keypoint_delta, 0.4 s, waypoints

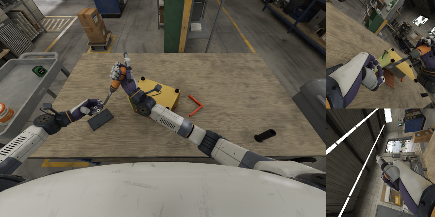R -208 288 377, -67 -74 -7, -15 4 99, 0, tips 67 94 79, 21 37 73, 5 32 67, -11 29 65, -28 41 73. L -301 506 322, 97 25 5, 9 -13 -99, 0, tips 18 -41 106, 19 -53 107, 6 -45 63, -10 -43 56, -22 -42 51. Base. Head 0 58. Camera 717, 0 85 53, 100 0 0

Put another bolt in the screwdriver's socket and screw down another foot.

R500499500t497502500i500500495m500503493r499504495l500500498 L502498500499500496499501505t501494496i501504498m500500500r500500500l500500501
